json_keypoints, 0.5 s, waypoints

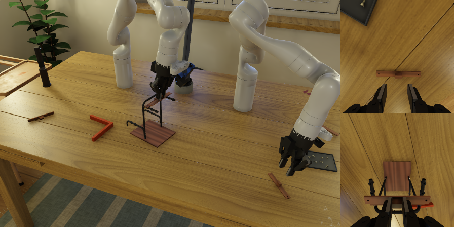R 426 50 226, -6 -19 -98, 95 -30 0, 17. L 513 551 88, 13 -16 -98, 79 61 0, 37. Camera 1344 449 814, -77 -30 -57, -36 93 -1
{"right": {"points": [432.8, 73.2, 343.6, 408.5, 55.8, 226.0, 443.4, 44.9, 226.1]}, "left": {"points": [498.1, 570.0, 205.0, 535.8, 568.0, 87.5, 490.6, 533.2, 87.5]}}

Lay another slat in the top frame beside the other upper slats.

{"right": {"points": [433.0, 72.0, 329.2, 416.3, 53.1, 211.4, 435.4, 47.2, 211.4]}, "left": {"points": [507.2, 565.4, 165.1, 542.8, 560.5, 47.7, 501.2, 529.4, 47.9]}}
